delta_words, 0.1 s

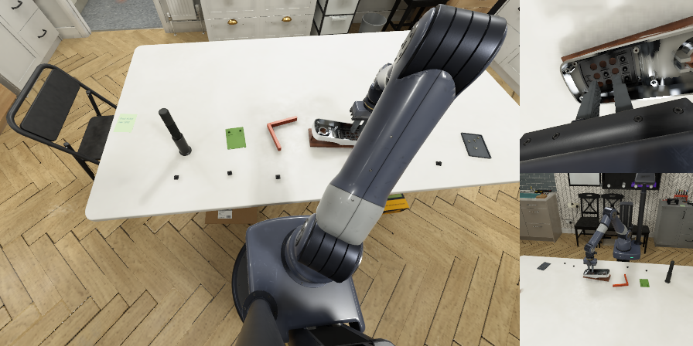R 372 616 515, 0 100 2, -100 0 2, 21. Base. Camera 676, 0 88 47, 100 0 0

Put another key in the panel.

R up 8 near 1 tipaway 0
